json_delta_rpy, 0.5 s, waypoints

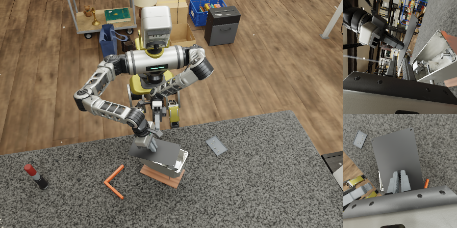R 541 -96 300, 15 30 -94, 88 -47 -1, 7. L 444 -62 301, 98 -18 -4, -4 0 -100, 16. Base. Camera 1125 -171 1316, -59 15 -79, 21 98 3

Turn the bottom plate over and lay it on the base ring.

{"right": {"position": {"x": -22.1, "y": 39.6, "z": -66.0}, "rotation": {"roll": 0.5, "pitch": -0.1, "yaw": -9.1}, "grip": 0.00}, "left": {"position": {"x": 26.8, "y": 76.0, "z": 30.0}, "rotation": {"roll": 0.8, "pitch": 17.3, "yaw": 0.1}}}
